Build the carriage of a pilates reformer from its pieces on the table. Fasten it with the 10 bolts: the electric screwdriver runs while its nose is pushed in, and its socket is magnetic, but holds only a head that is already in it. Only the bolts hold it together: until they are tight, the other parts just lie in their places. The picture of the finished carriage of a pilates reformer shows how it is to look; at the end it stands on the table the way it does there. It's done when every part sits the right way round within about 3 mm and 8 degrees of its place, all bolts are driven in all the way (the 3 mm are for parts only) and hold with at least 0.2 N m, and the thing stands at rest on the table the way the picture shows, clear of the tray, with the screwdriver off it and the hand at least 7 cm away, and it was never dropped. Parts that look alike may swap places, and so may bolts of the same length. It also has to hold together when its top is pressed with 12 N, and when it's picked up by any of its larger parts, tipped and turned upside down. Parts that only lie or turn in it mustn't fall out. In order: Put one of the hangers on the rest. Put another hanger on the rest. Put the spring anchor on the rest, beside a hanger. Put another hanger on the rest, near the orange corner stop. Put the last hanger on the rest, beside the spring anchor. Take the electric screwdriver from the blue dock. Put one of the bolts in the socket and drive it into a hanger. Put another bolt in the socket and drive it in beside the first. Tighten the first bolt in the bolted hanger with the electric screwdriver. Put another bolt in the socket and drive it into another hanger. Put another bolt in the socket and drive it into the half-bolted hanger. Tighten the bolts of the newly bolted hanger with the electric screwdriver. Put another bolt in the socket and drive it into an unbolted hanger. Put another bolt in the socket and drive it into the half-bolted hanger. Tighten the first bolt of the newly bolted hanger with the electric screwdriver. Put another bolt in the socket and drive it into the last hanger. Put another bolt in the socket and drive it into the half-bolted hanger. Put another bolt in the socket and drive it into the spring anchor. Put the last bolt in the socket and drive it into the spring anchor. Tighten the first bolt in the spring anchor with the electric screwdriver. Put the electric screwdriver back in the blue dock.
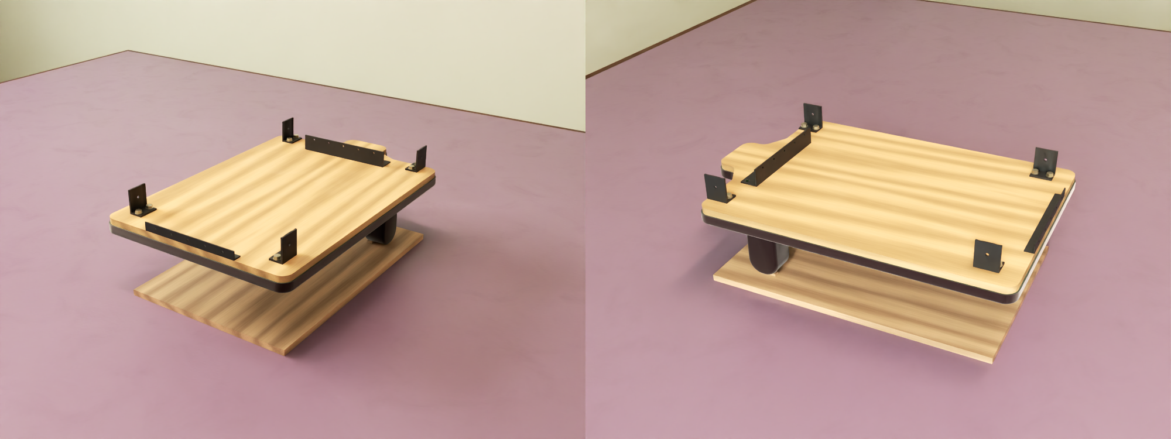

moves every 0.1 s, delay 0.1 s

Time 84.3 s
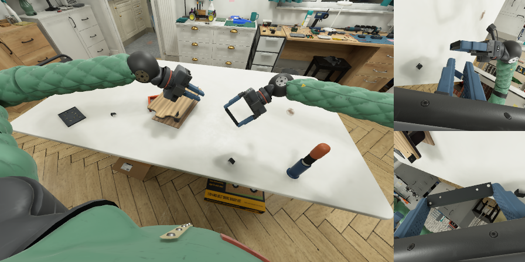C550 R536605362422560483562572468097e673560288 L503579363579559516558419511014e336558334

R482487502474514507500
R483486501474512507500
R484487501476511507500
R486488501477509506500
R488489500478507505500 L503500499
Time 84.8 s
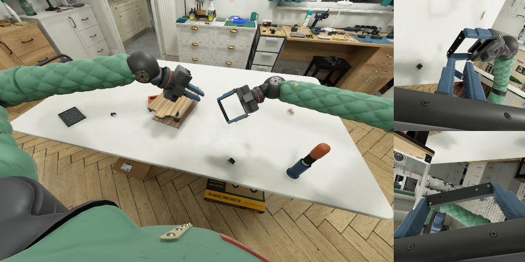C550 R526599364410539481538550422097e670563292 L503579363579559516558419511014e336558334

R488489500480506505500 L505502499
R489490500482505505500 L509506500
R490490500482505504500 L513508501500500501500
R492491500484504504500 L515509502
R493492501486503504500 L515509502
